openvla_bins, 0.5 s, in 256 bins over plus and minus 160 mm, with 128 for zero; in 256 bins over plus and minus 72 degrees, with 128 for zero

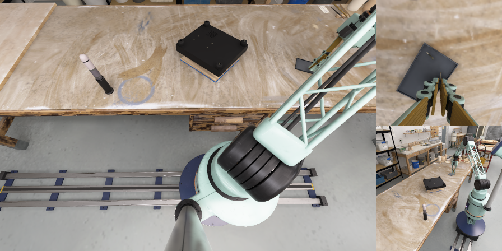R 720 -335 835, -23 46 86, 3 89 -46, 6. Base. Head -26 65. Camera 652, 0 -42 -91

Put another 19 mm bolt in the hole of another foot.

54 87 120 129 108 140 5 128 128 128 128 128
